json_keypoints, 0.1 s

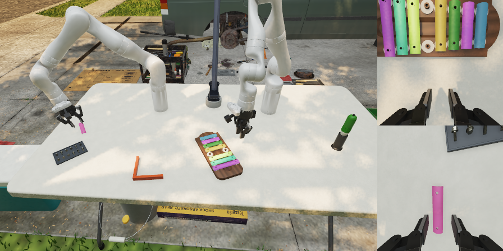R 287 -762 53, -11 16 -98, 56 -80 -19, 41. L 367 127 82, 2 -4 -100, -91 -41 0, 30. Camera 1209 -29 790, -78 -9 -62, -9 100 -3
{"right": {"points": [300.4, -781.1, 170.3, 270.1, -737.2, 58.6, 304.5, -786.1, 46.7]}, "left": {"points": [365.5, 131.6, 202.3, 344.6, 117.1, 82.4, 390.1, 137.5, 82.4]}}

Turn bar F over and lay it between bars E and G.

{"right": {"points": [284.9, -757.7, 182.7, 262.6, -725.8, 64.8, 299.4, -778.0, 61.1]}, "left": {"points": [365.4, 131.9, 202.3, 344.6, 117.2, 82.5, 390.1, 137.7, 82.4]}}
